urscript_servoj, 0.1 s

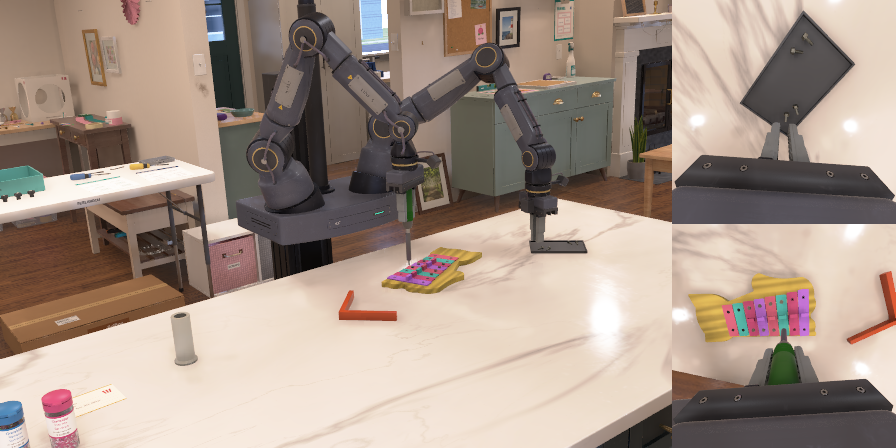R joints -43 41 -12 109 -13 43 23, 376 1 930, -1 0 -100, 35 -94 0, 29. L joints 34 46 12 94 -44 40 -95, 462 387 802, -1 0 -100, 98 -21 -1, 12. Torso joints 540. Base. Camera 1759 -1111 1434, -80 52 -28, 56 83 -7
servoj([-0.7524, 0.7134, -0.2106, 1.9011, -0.2246, 0.7437, 0.3984]) # right
rq_move(187) # right
servoj([0.5944, 0.8019, 0.2042, 1.6325, -0.7606, 0.7055, -1.6567]) # left
rq_move(228) # left
set_torso([0.540])
set_base([0.000, 0.000, 0.0000])

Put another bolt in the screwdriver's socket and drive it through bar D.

servoj([-0.7487, 0.7088, -0.2086, 1.9047, -0.2225, 0.7394, 0.3948]) # right
rq_move(255) # right
servoj([0.6075, 0.8171, 0.2079, 1.6303, -0.7753, 0.6876, -1.6951]) # left
